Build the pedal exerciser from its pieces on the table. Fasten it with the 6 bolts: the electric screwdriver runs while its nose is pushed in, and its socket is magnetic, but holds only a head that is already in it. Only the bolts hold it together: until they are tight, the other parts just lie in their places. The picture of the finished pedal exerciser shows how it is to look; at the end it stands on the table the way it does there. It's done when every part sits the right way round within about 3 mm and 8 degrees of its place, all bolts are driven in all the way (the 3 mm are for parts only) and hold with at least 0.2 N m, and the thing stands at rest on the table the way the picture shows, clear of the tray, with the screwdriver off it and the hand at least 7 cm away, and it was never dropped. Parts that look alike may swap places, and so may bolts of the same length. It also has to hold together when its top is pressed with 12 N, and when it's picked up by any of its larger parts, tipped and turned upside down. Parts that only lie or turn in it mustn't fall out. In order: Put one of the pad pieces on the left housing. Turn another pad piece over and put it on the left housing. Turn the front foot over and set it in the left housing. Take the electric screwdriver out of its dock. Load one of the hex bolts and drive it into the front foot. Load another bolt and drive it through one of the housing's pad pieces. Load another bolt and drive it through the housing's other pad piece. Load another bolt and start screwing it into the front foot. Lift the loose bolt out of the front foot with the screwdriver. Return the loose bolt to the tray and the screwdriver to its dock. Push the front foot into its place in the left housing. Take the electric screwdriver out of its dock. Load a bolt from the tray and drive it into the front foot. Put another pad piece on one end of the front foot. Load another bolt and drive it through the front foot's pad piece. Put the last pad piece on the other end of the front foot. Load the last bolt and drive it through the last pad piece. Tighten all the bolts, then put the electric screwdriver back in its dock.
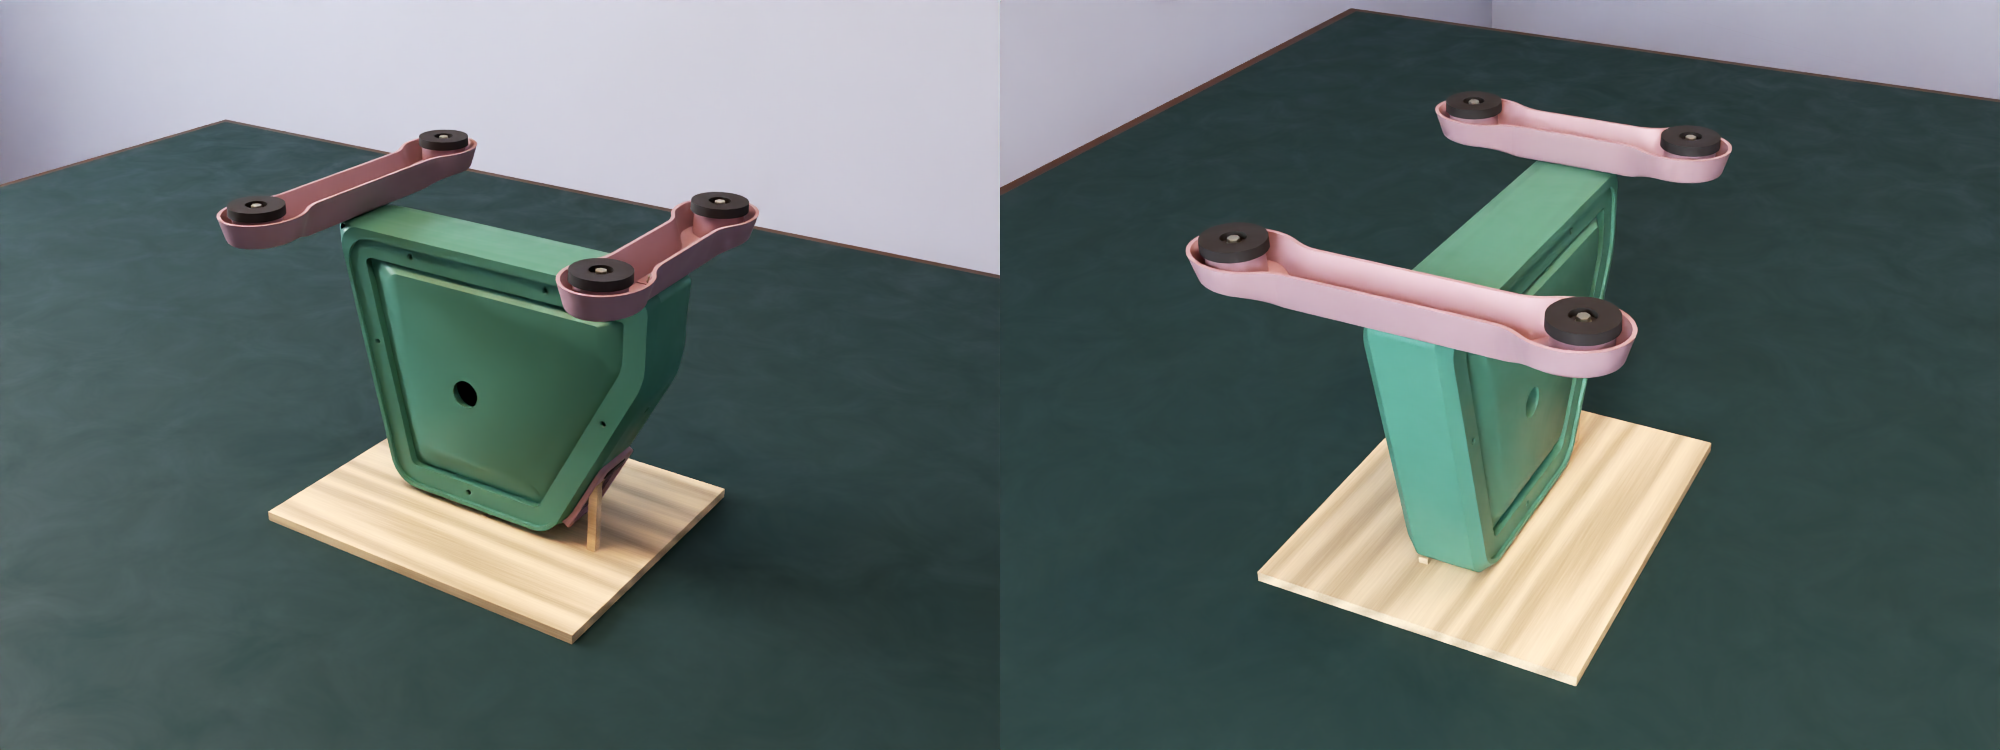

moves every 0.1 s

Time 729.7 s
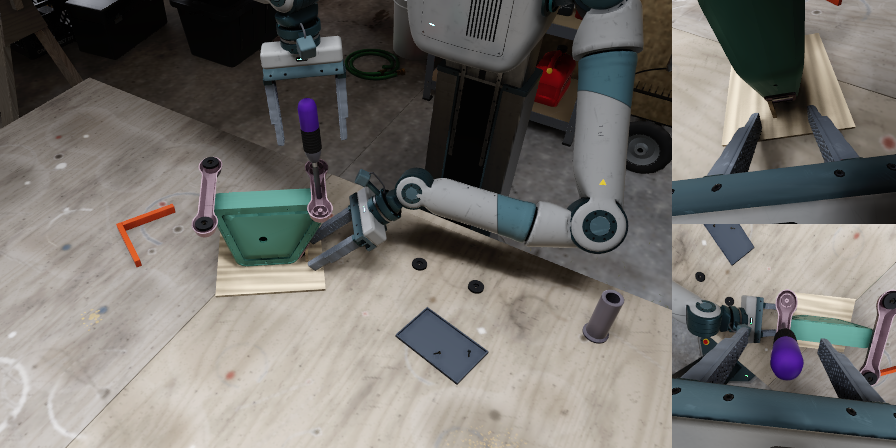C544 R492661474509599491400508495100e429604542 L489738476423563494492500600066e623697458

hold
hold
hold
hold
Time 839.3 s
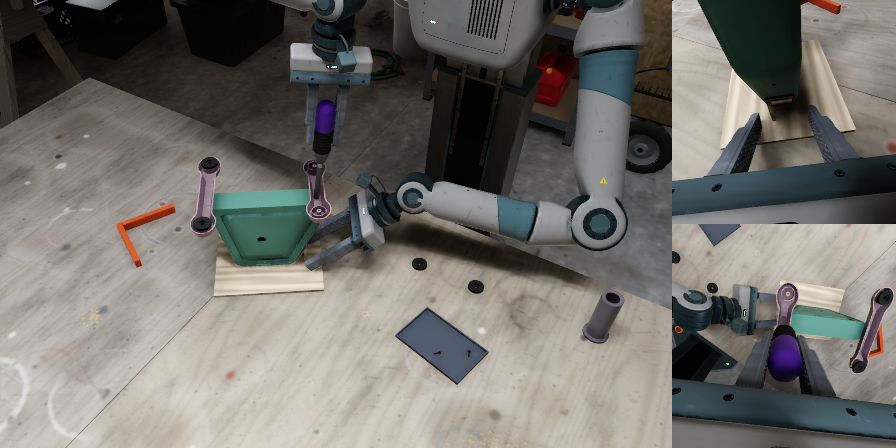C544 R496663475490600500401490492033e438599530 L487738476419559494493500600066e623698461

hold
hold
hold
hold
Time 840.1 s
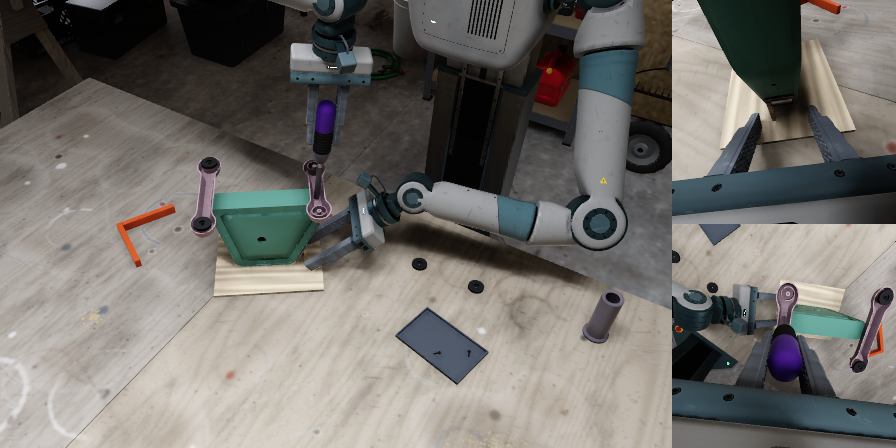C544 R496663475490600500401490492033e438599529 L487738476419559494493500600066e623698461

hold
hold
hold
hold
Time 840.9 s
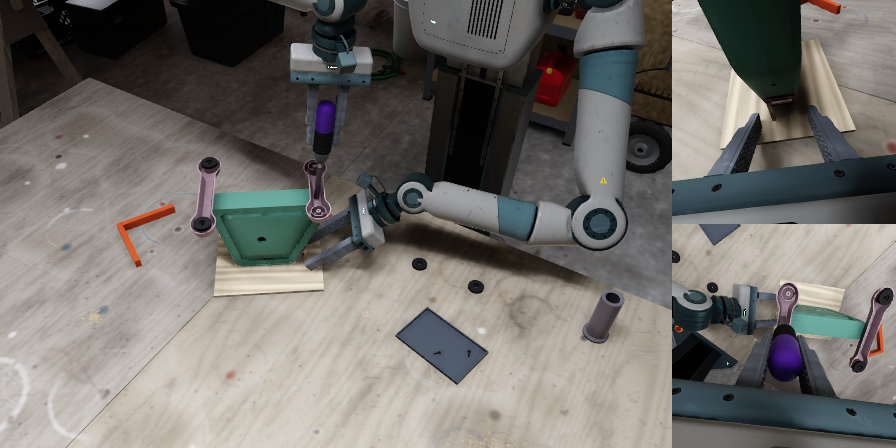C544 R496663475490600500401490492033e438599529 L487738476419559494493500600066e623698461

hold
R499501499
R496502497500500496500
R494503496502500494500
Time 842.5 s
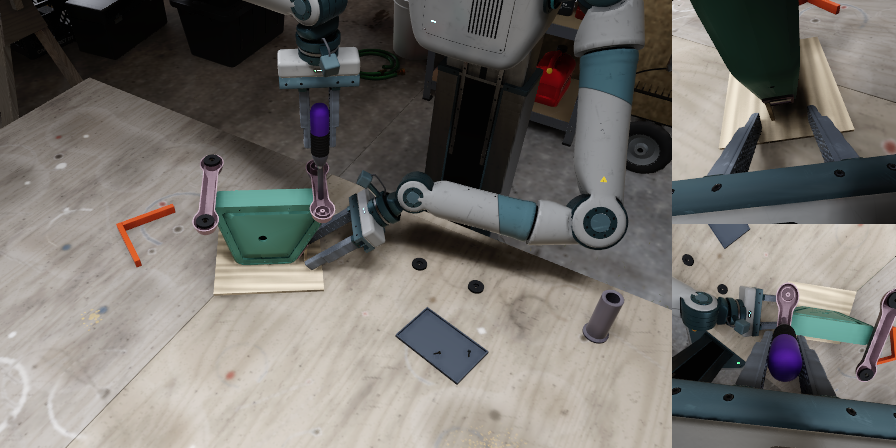C544 R495664474500600501400500492033e435603533 L487738477419559494493500600066e623698461

R497505498
R497501498
R496500498
R497499499
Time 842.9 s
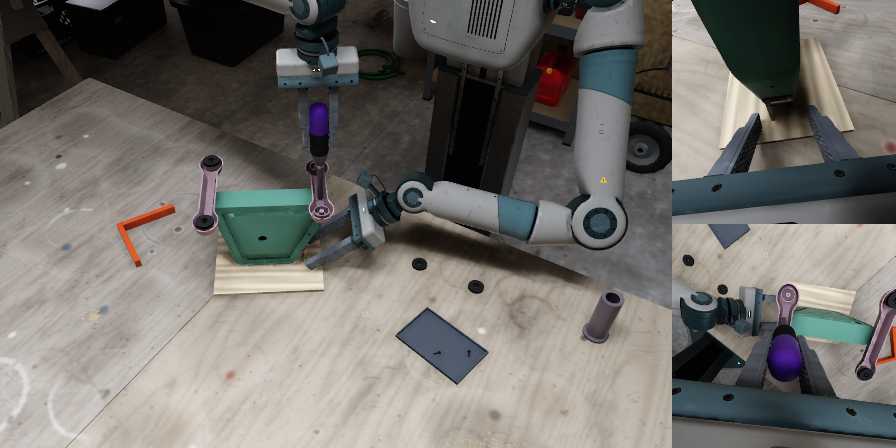C544 R494663474500600501400500492033e435603533 L487738477420559494493500600066e623698461

hold
hold
R498502499
hold
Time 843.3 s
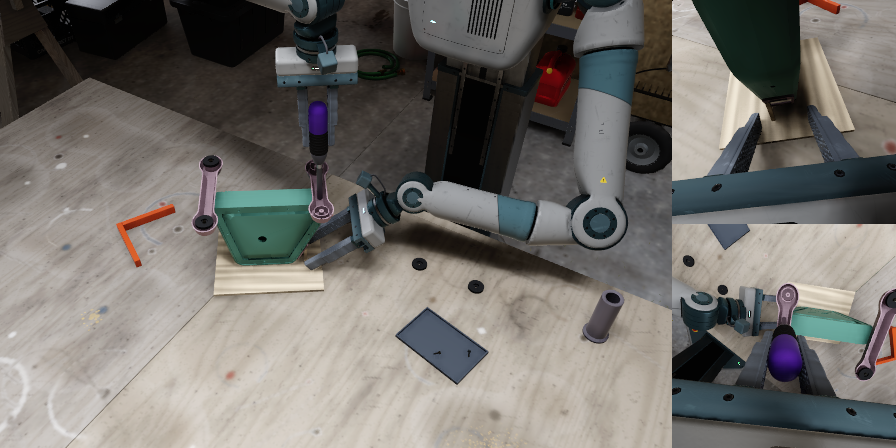C544 R494663474500600500400500492033e435602533 L487738477420559494493500600066e623698461

hold
hold
hold
hold
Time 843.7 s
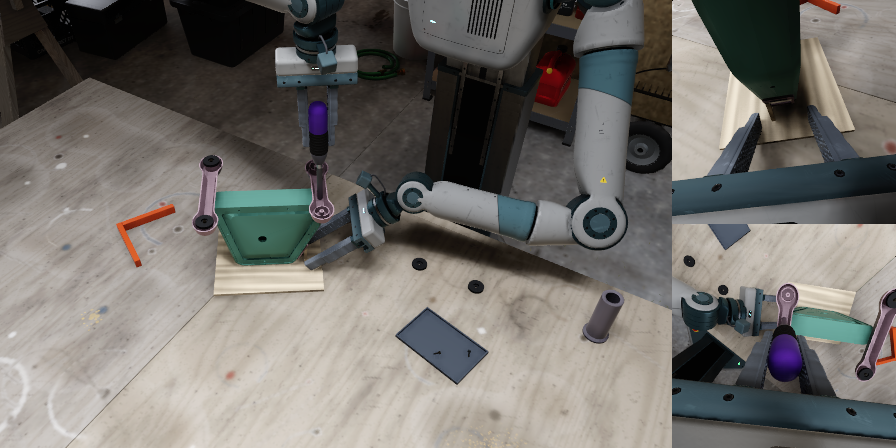C544 R494663474501600500400501492033e435603534 L487738477420559494493500600066e623698461

hold
hold
hold
hold
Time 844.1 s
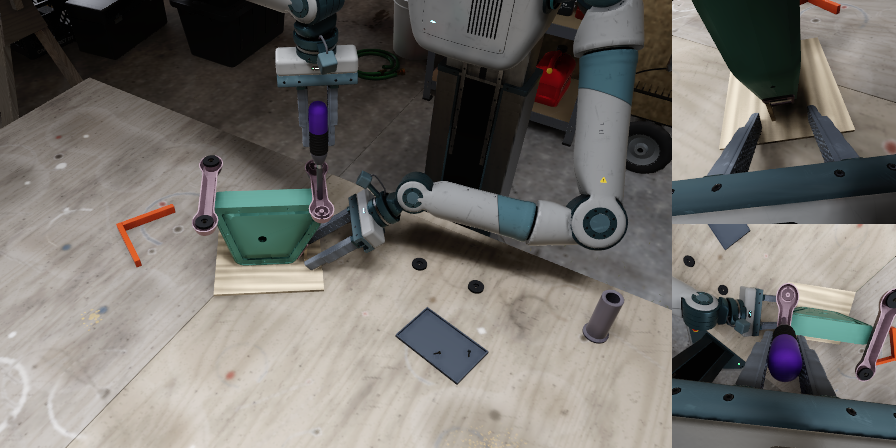C544 R494663474500600500400501492033e435602533 L487738477420559494493500600066e623698461

hold
hold
hold
hold
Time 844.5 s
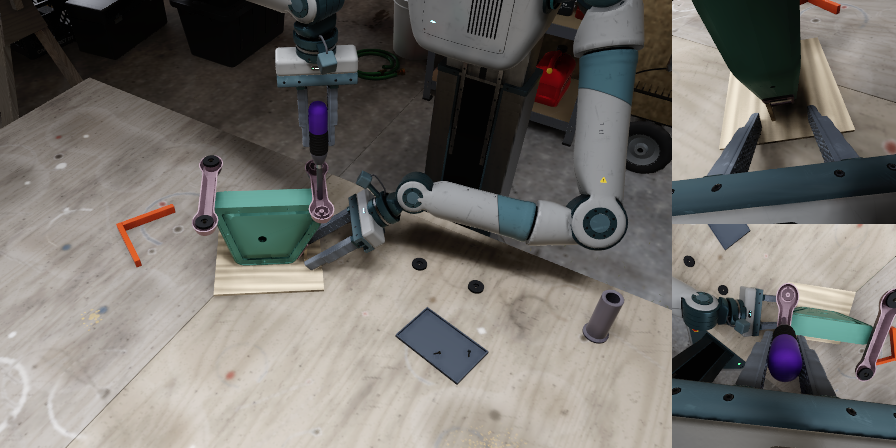C544 R494663474501600500400501492033e435603534 L487738477420559494493500600066e623698461

hold
hold
hold
hold
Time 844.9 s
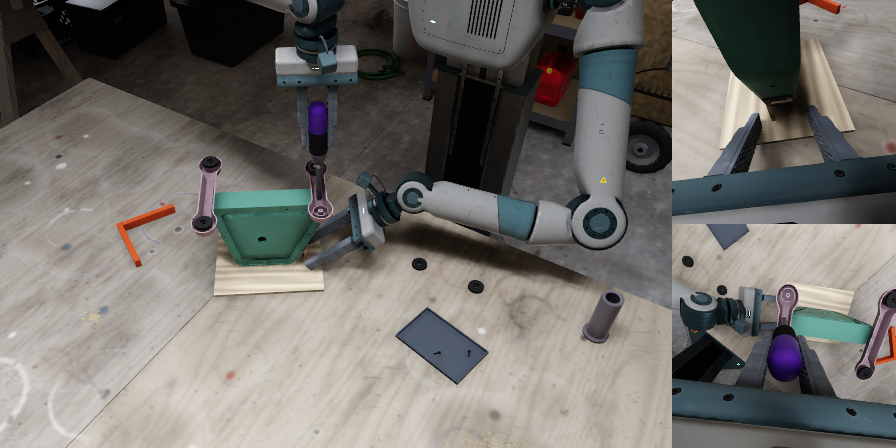C544 R494663474500600500400500492033e435602533 L487738477420559494493500600066e623698461

hold
hold
hold
hold
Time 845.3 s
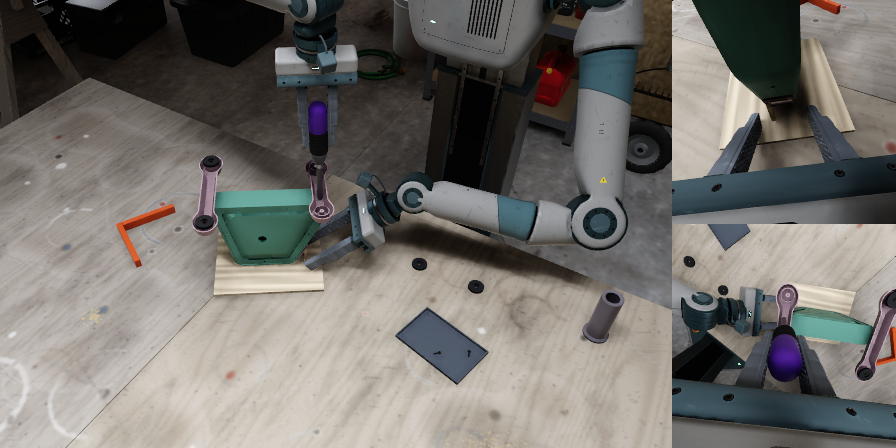C544 R494663474501600500400501492033e434603534 L487738476420559494493500600066e623698461

hold
hold
hold
hold
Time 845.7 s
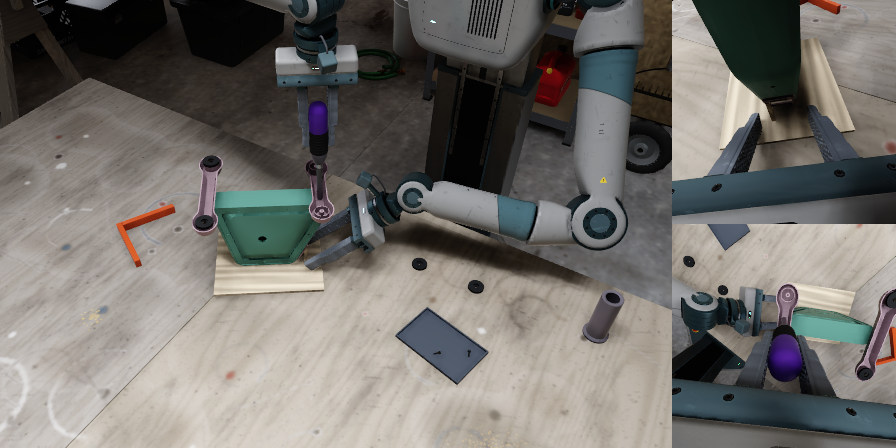C544 R494663474500600500400500492033e435602533 L487738476420559494493500600066e623698461

hold
hold
hold
hold
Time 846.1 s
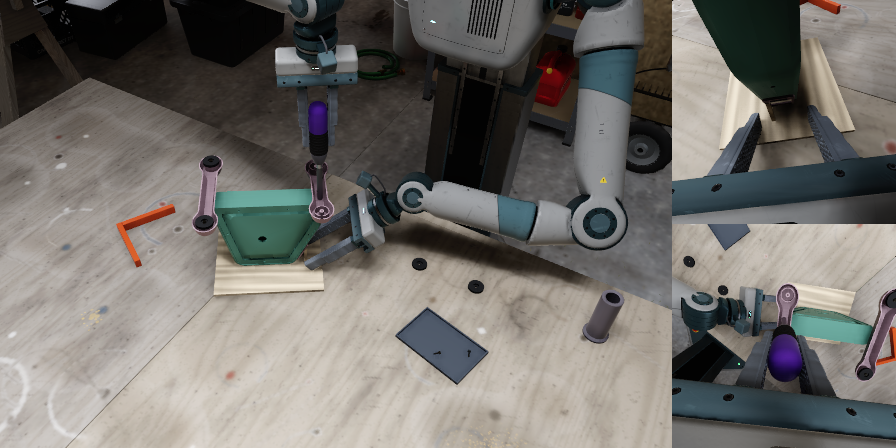C544 R494663474501600500400501492033e435603534 L487738476420559494493500600066e623698461

hold
hold
hold
hold
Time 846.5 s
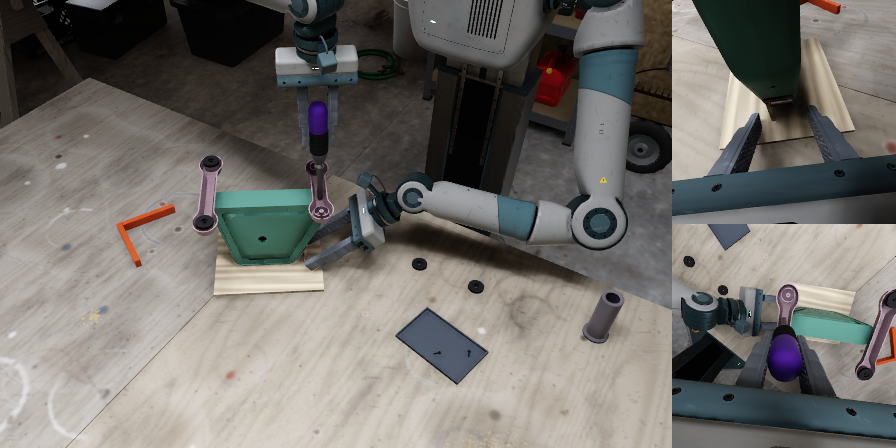C544 R494663474500600500400500492033e435603534 L487738476420559494493500600066e623698461

hold
hold
hold
hold
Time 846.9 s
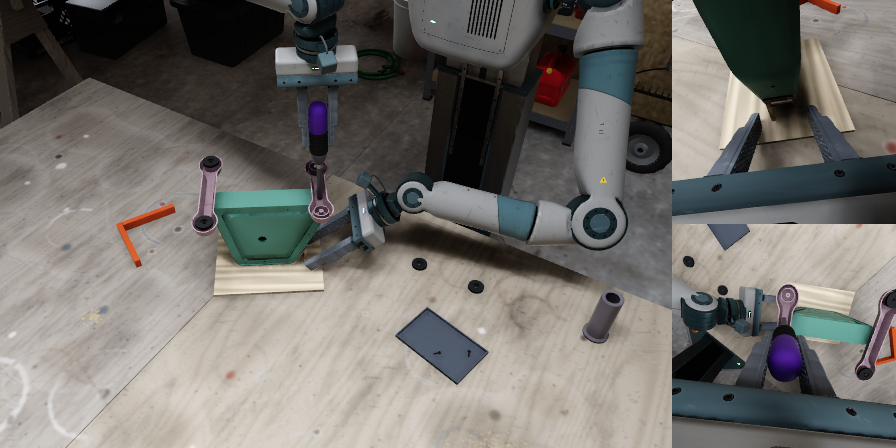C544 R494663474500600500400500492033e435602533 L487738476420559494493500600066e623698461

hold
hold
hold
hold
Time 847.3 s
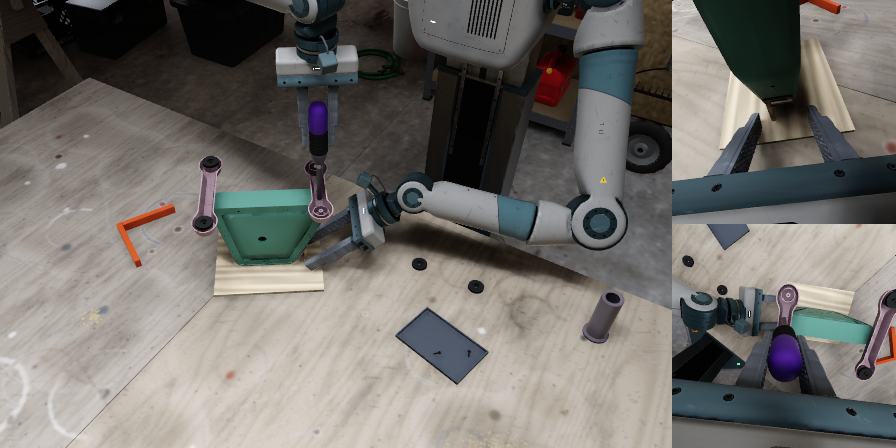C544 R494663474500600500400500492033e435602533 L487738476420559494493500600066e623698461

hold
hold
hold
hold
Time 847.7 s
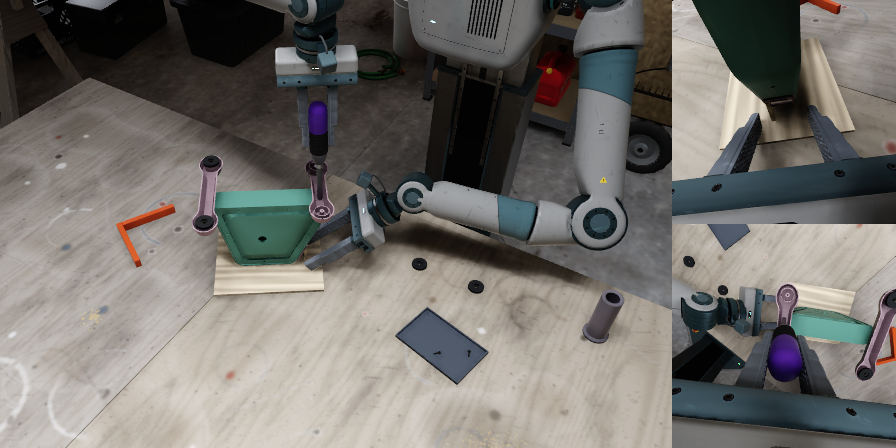C544 R494663474500600500400500492033e435603534 L487738476420559494493500600066e623698461

hold
hold
hold
hold
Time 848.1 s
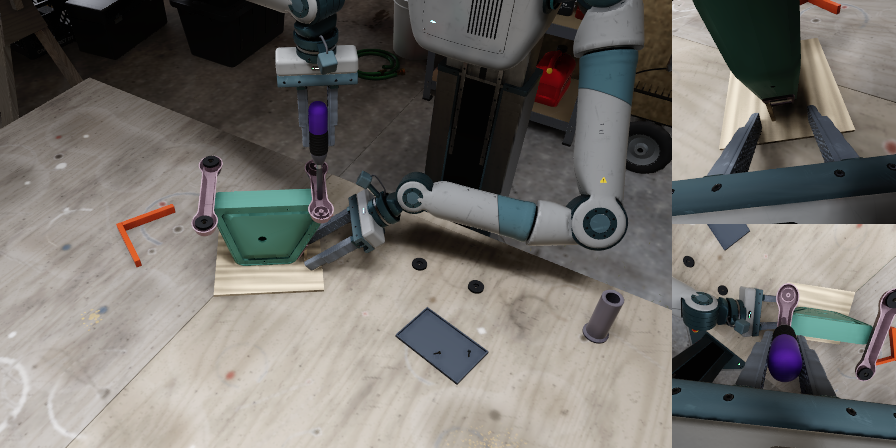C544 R494663474500600500400500492033e435602534 L487738476420559494493500600066e623698461

hold
R497502500502501503500
R497502502501505498500
R494502503500508495500
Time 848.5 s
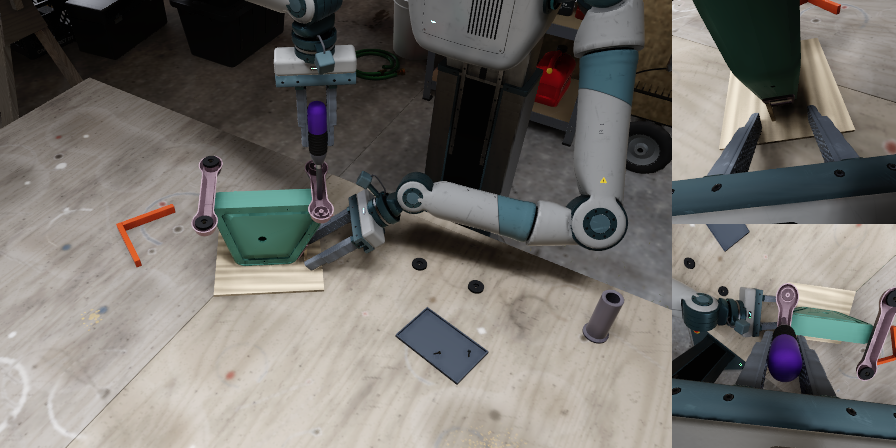C544 R494663474502600500400502494033e434603534 L487738476419559494493500600066e623698461

R494502503500507494500
R495501502501504493500
R496502500502501493500
R498502500502500494500
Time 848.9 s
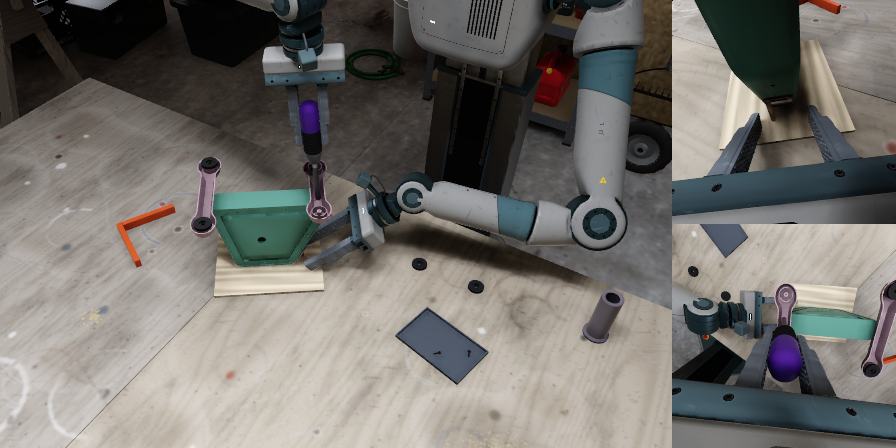C544 R491663474507600499400507499033e431604538 L487738476419559494493500600066e623698461

R499502500
hold
hold
hold
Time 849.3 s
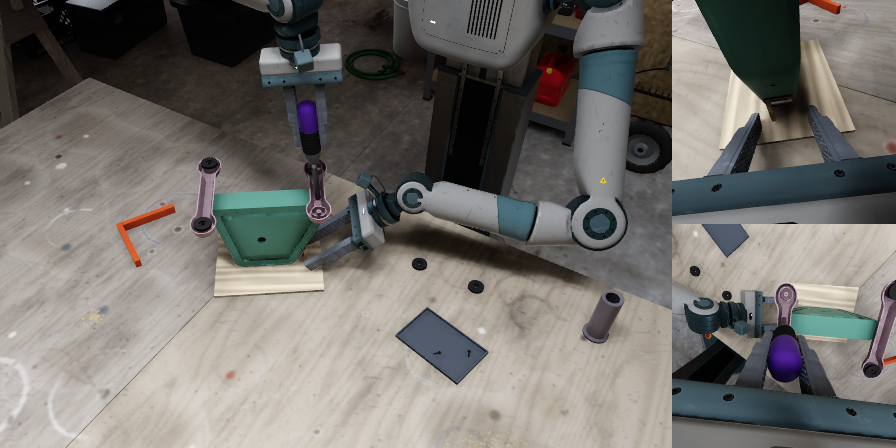C544 R491663474507600499400507499033e431605539 L487738476419559494493500600066e623698461

hold
hold
hold
hold
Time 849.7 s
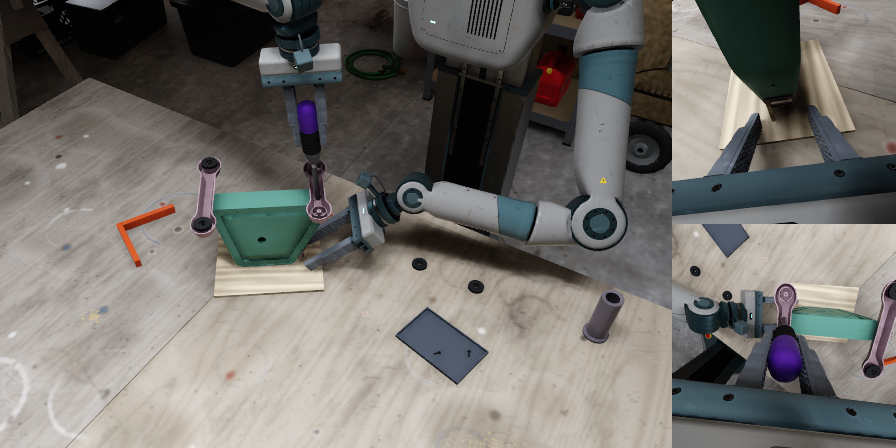C544 R491663474508600499400508499032e431605539 L487738476419559494493500600066e623698461

R502502501501500497500
hold
R502502500
hold
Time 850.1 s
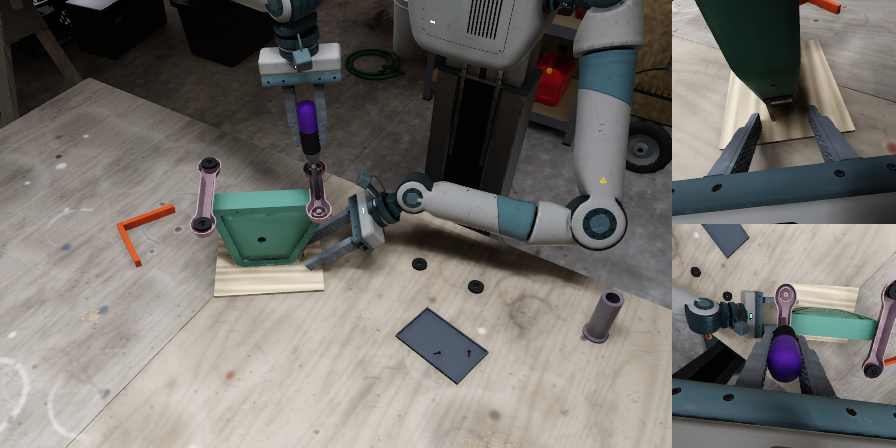C544 R491663474508600499400508499033e431605539 L487738476419559494493500600066e623698461

hold
R502503501
R502502501
hold
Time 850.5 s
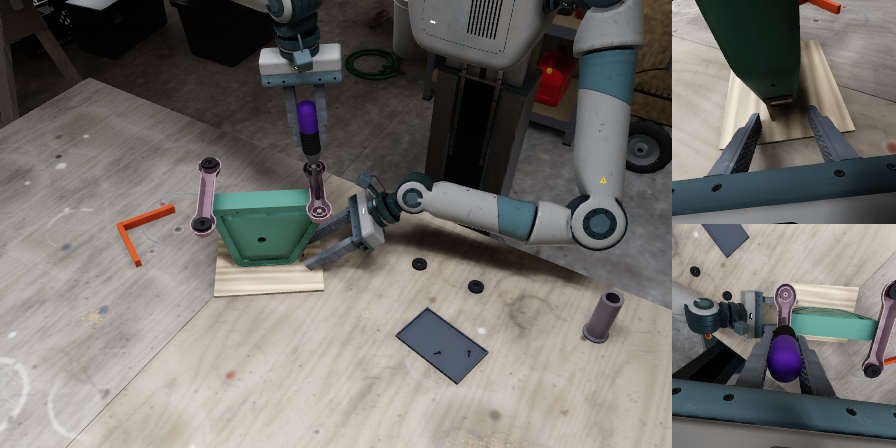C544 R491663474508600499400508499033e431605539 L487738476419559494493500600066e623698461

R500503501501500496500
R499502501501499494500
R497502501501499493500
R496502501501499492500
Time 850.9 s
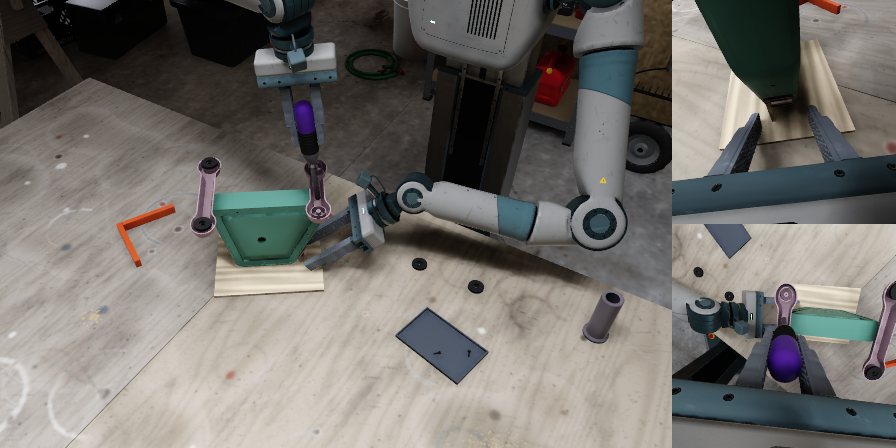C544 R490663475511599498401511499033e430606541 L487738476419559494493500600066e623698461

R496502501502500492500
hold
hold
hold
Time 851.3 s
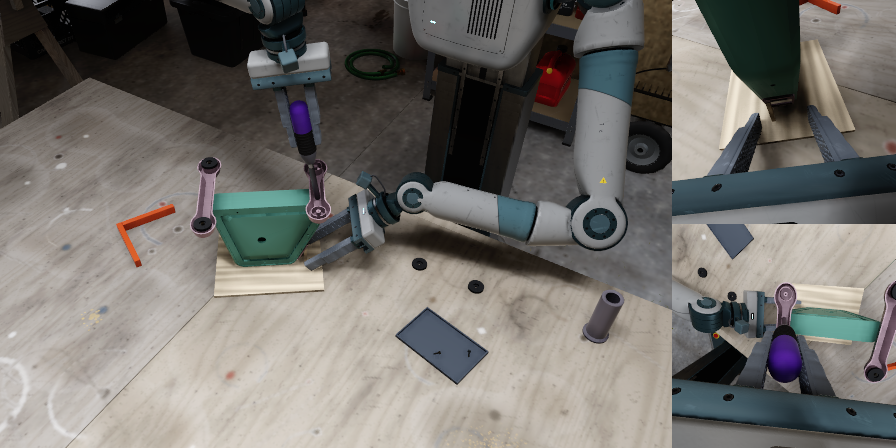C544 R489663475514599499401514499032e429607543 L487738476419559494493500600066e623698461

hold
hold
hold
hold
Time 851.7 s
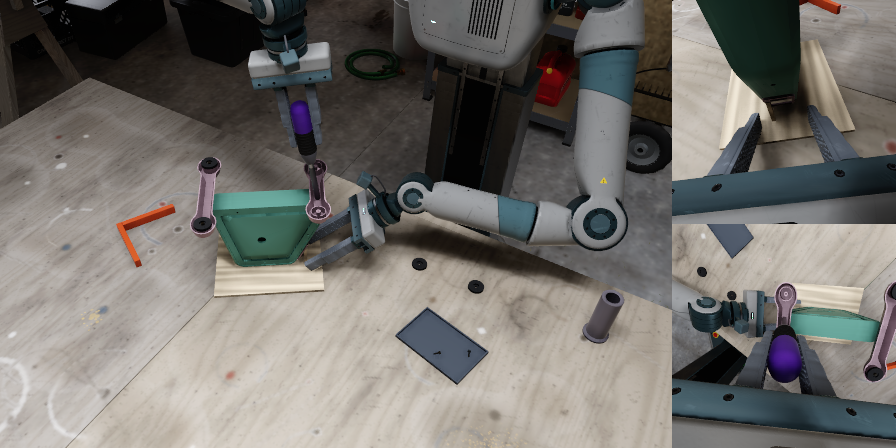C544 R489663475514599499401514499033e429607542 L487738476419559494493500600066e623698461

hold
hold
hold
R501503500
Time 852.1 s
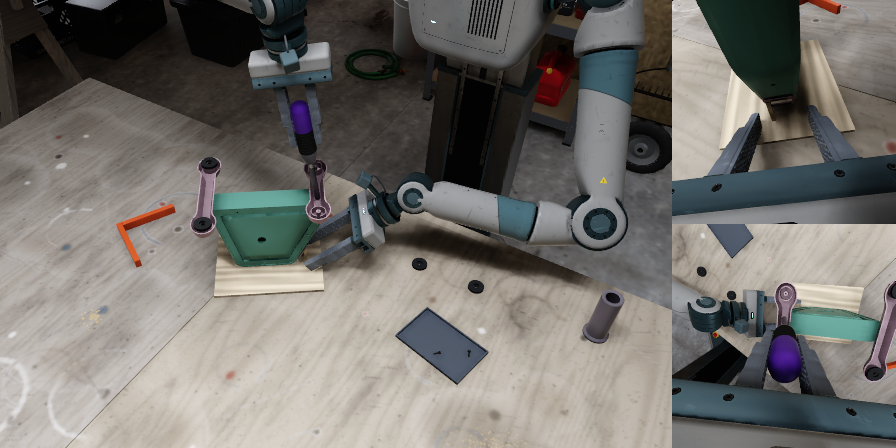C544 R489663475513599500401513499033e429607542 L487738476419559494493500600066e623698461

hold
R500502500
R500502500
R499503500501500494500
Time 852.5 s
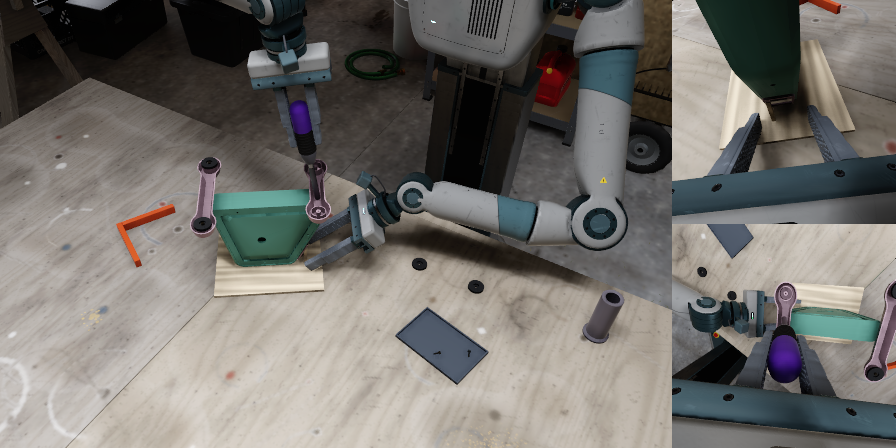C544 R489663475514599499401514499033e429607542 L487738476420559494493500600066e623698461

R497504500501500493500
R496504501500500491500
R496503501e494508511
R497503501501501492500
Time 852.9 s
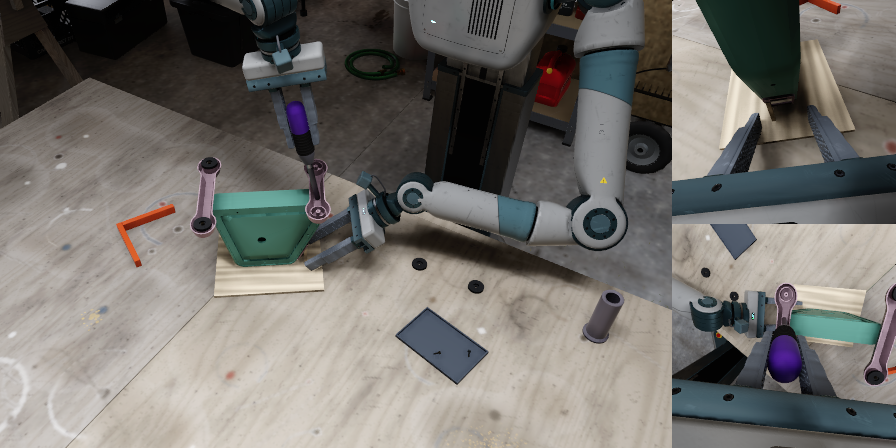C544 R488664475517599498401517498033e428609544 L487738476419559494493500600066e623698461

hold
hold
hold
hold
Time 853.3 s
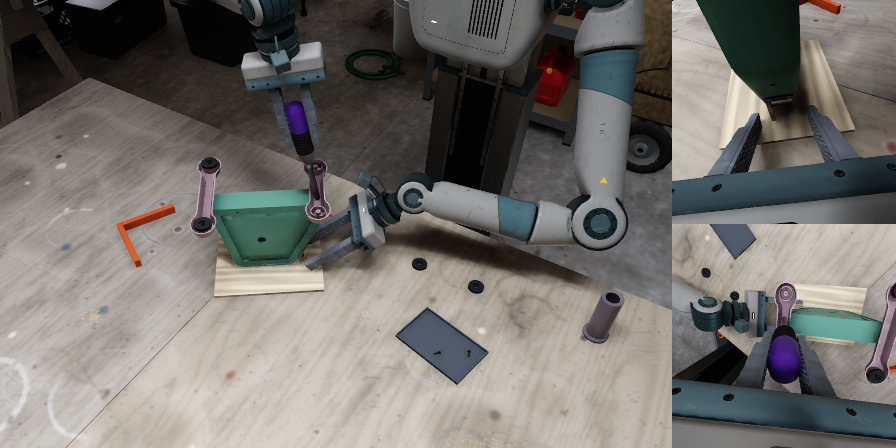C544 R488664475518598499402518499033e428608545 L487738476419559494493500600066e623698461

hold
hold
hold
hold
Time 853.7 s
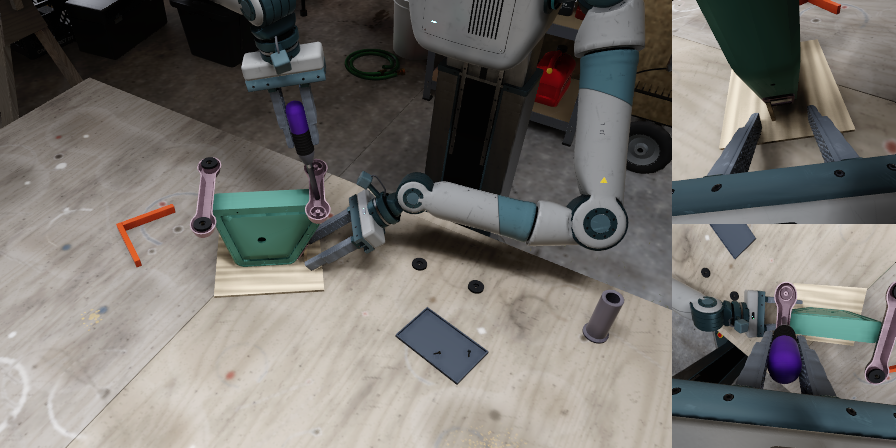C544 R488664475517598499401517499033e428608544 L487738476419559494493500600066e623698461

hold
R499504501
R499503500
hold
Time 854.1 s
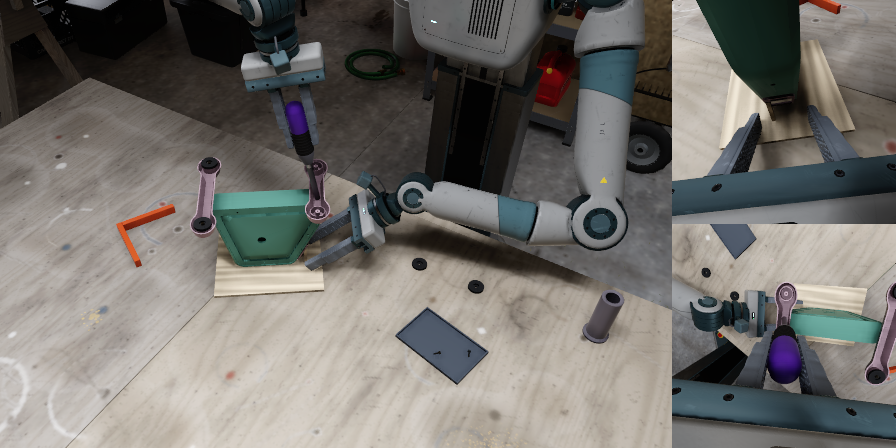C544 R487664475518598499402517498033e428608545 L487738476419559494493500600066e623698461

hold
R497503501502501493500
R496504500501500492500
R495504500501500491490
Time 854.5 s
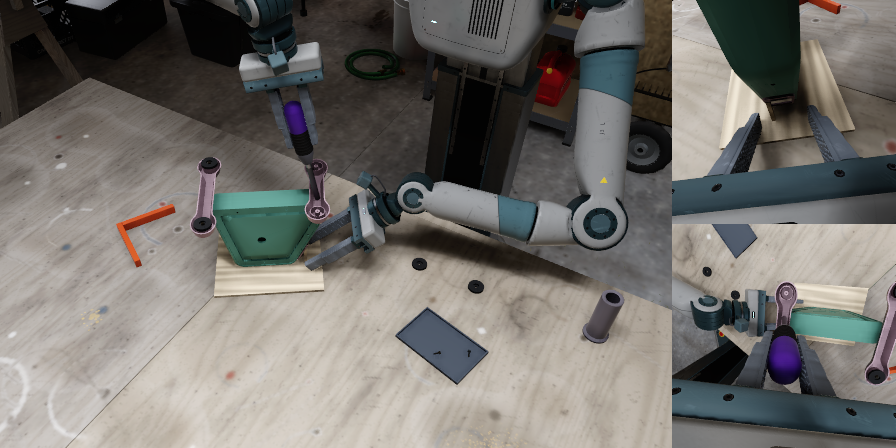C544 R487664475519598499402519499033e427609545 L487738476419559494493500600066e623698461

R494504500501500491490
R495504500501501492490
hold
hold
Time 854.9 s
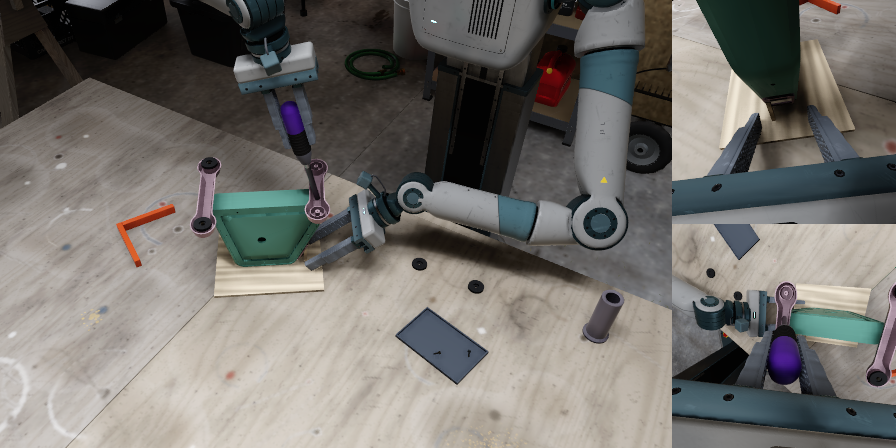C544 R486664475522598499402522499033e426610547 L487738476419559494493500600066e623698461

hold
hold
hold
hold
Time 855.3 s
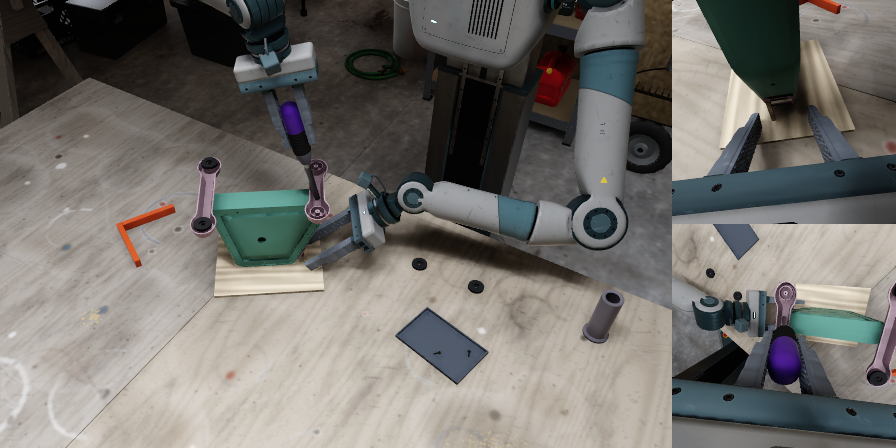C544 R486664475522598499402522499033e426610546 L487738476419559494493500600066e623698461

hold
hold
hold
hold
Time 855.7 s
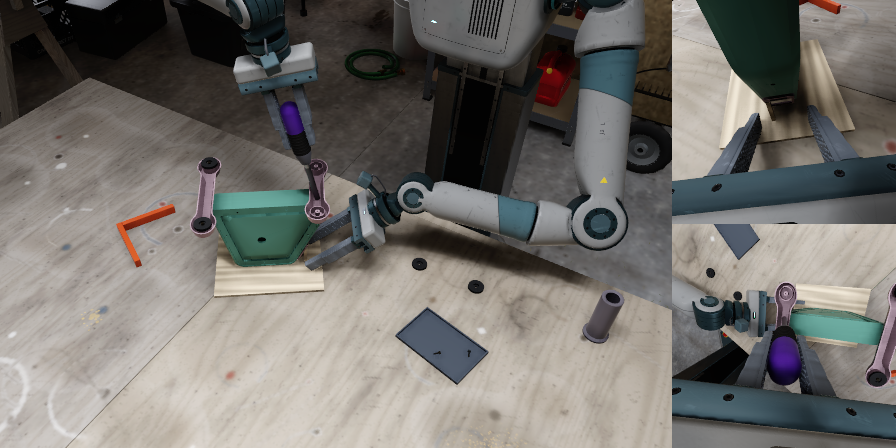C544 R486664475522598499402522498033e426610546 L487738476419559494493500600066e623698461

hold
R498503501
hold
R496503501502501492500
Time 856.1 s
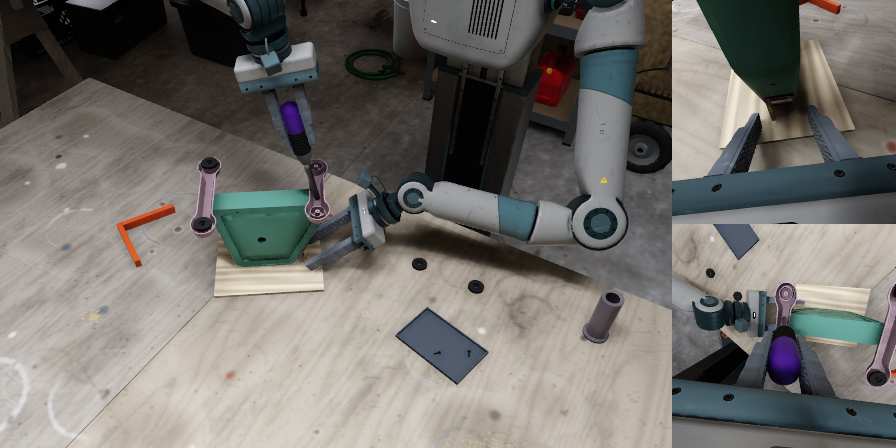C544 R486664475522598499402522499033e426610546 L487738476419559494493500600066e623698461

R494503500501500491500
R493504500502500491500
R493505498501500491500
R493505498
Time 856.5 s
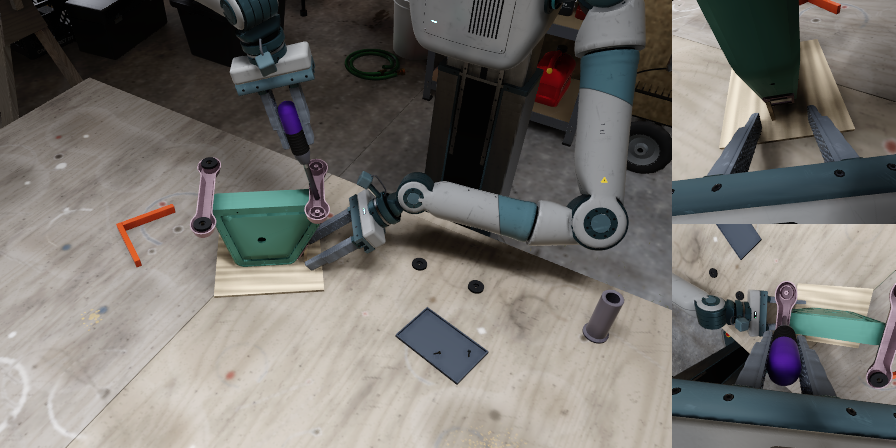C544 R485664475524597499403524499033e426611548 L487738476419559494493500600066e623698461

hold
hold
hold
hold
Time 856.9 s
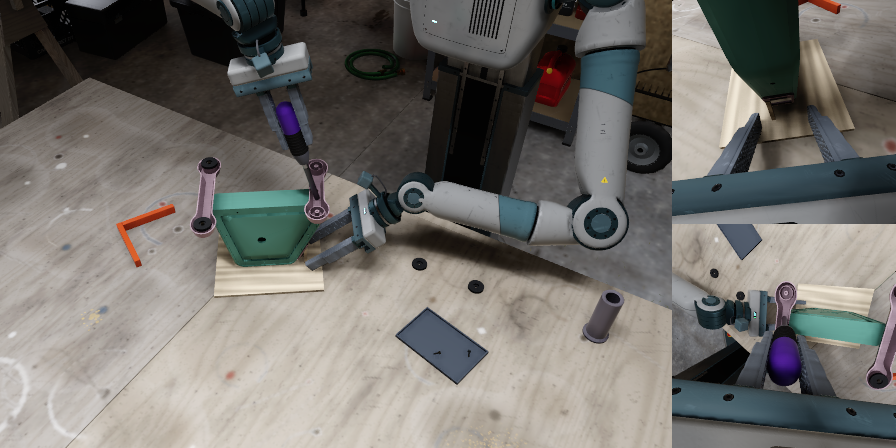C544 R485664475525597499403525499033e426612548 L487738476419559494493500600066e623698461

hold
hold
hold
hold
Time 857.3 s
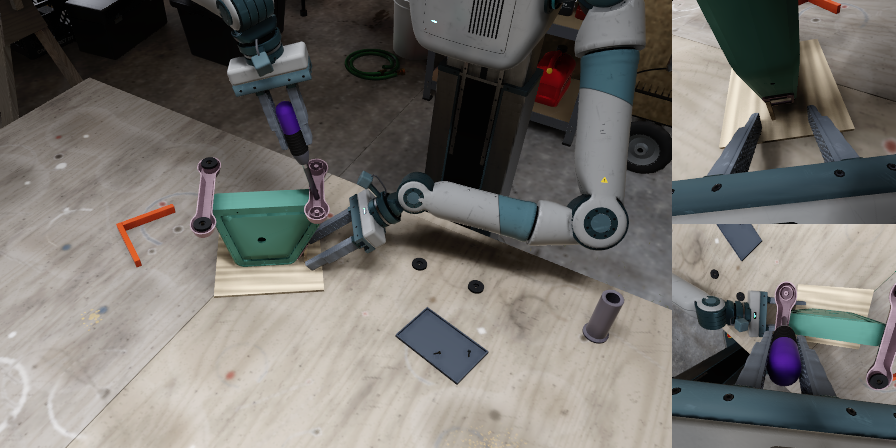C544 R485664475526597498403526499033e425612549 L487738476420559494493500600066e623698461

hold
hold
hold
hold
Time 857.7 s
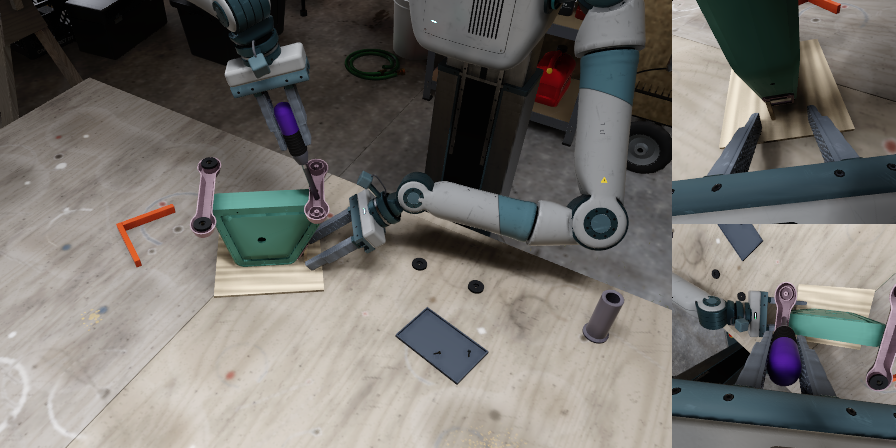C544 R484665475528596499404528499033e425612549 L487738476420559494493500600066e623698461

hold
R498503500501500496500
R496504501502501495500
R494505500503501494500
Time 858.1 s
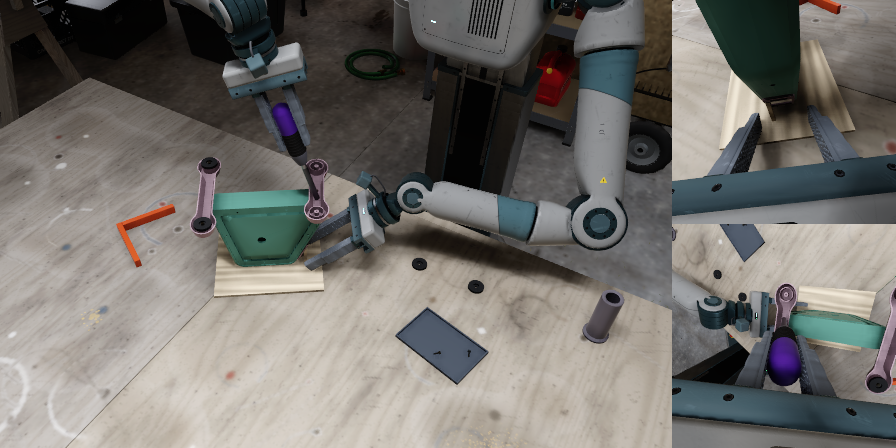C544 R484665474528596498404528497033e425613549 L487738476419559494493500600066e623698461

R493505500503501493500
hold
hold
hold
